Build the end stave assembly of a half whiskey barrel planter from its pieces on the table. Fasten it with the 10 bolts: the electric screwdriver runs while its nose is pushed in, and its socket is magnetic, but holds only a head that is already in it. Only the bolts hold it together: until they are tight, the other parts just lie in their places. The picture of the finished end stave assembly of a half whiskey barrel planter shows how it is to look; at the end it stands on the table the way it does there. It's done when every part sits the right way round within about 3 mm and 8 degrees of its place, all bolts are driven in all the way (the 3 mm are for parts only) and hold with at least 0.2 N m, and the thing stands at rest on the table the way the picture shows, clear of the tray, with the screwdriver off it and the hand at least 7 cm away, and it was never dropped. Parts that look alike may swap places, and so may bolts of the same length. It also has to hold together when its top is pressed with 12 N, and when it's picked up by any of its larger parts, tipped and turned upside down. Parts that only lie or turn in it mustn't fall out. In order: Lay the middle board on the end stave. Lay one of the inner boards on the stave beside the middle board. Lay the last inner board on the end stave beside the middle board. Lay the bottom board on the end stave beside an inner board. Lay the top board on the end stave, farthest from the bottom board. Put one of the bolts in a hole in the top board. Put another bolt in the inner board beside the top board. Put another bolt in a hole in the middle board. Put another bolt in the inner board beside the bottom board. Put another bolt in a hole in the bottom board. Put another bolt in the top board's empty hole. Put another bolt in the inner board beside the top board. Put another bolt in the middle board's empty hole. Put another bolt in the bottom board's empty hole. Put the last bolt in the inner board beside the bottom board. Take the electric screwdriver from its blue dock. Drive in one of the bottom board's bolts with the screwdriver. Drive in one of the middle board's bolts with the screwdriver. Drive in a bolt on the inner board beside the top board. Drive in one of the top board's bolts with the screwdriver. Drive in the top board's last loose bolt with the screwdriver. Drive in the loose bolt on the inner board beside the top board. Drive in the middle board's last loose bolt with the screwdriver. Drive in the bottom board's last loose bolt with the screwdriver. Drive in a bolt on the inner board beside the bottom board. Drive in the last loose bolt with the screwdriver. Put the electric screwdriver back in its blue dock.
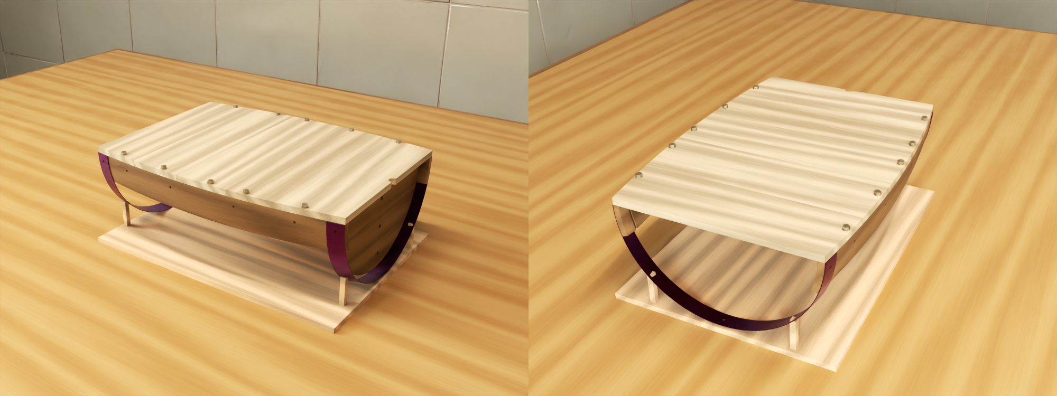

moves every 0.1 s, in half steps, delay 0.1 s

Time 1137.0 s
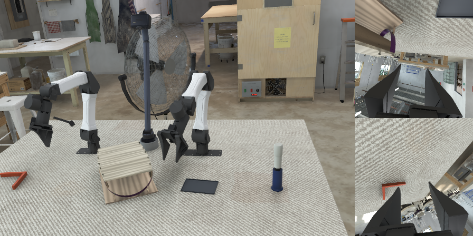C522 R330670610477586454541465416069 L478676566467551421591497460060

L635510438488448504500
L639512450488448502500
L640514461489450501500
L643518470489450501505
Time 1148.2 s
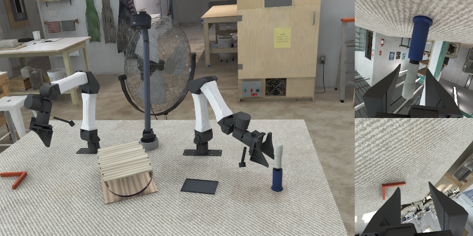C522 R330670610477586454541465416069 L580683565569522431570500571062

L537502464
L539504463501500502500
L534504466503500501500
L528502471
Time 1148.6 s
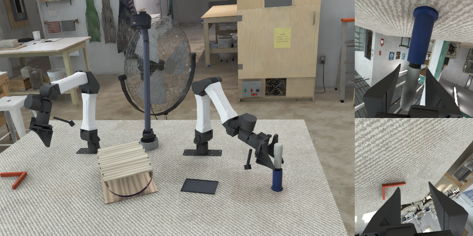C522 R330670610477586454541465416069 L586683559569522431570500571062

L519500481
hold
L507502496
hold
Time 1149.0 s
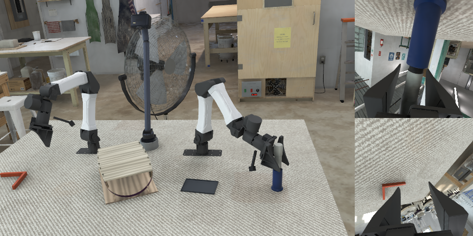C522 R330670610477586454541465416069 L589683556569523432570500571062

hold
hold
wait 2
L502500499500502500460
L501500497500502500460
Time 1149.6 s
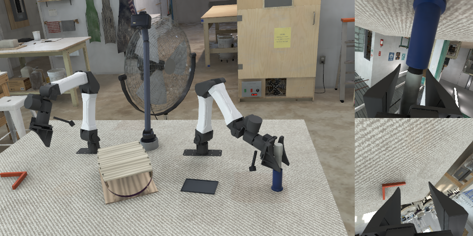C522 R330670610477586454541465416069 L589683556569523431570500571055

L499498498500500500460
L499498498500500500466
hold
hold
hold
hold
L500498500
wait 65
R504500498500496500495 L502488499496500497500
R518500488500488500500 L506456494491500491500
